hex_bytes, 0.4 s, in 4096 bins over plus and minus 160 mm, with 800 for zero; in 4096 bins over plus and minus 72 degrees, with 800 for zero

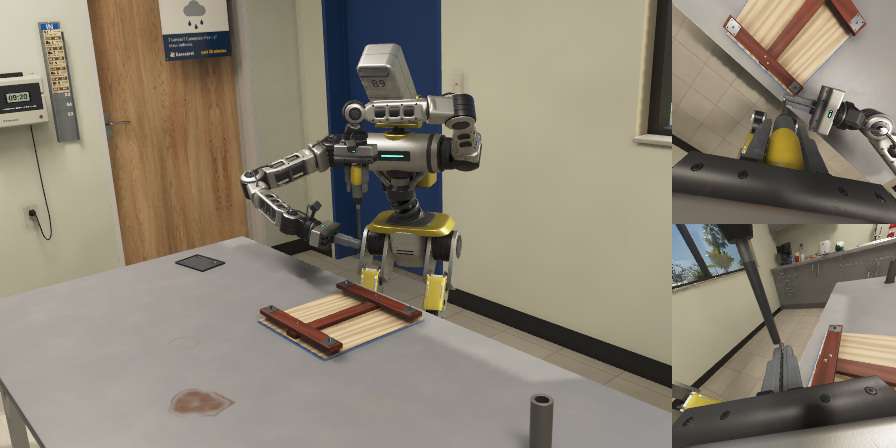R 26 620 1874, 90 23 -37, -38 1 -92, 2. L 36 456 1875, 0 100 -1, -92 0 38, 34. Base. Camera 1529, -1 29 96, 100 5 0

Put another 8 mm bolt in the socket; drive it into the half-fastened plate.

800800800800800800FFF81E7F9818800800800FFE800800800
